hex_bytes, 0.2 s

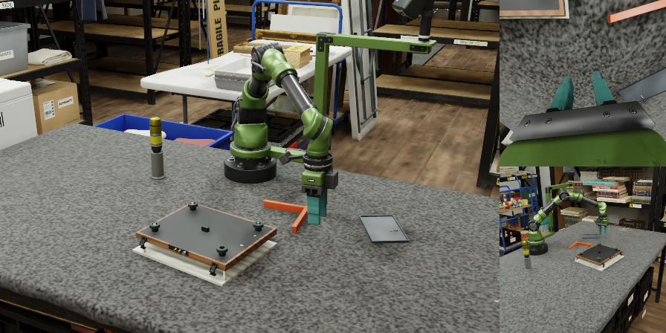R 166 632 1294, 4 100 -3, 40 1 91, 38. Camera 731, 0 36 93, 100 -1 0

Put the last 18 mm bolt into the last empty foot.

67B99B7FC7EF8BE6C5985
